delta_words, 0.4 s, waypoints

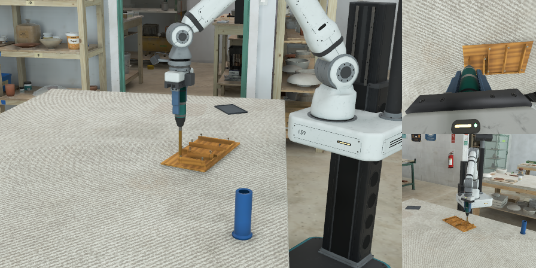R -62 389 1514, 0 100 0, 39 0 92, 35. Base. Camera 1335, 0 30 95, 100 -1 0

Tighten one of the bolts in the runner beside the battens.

R right 3 up 10 away 10 tipaway 0 close 10
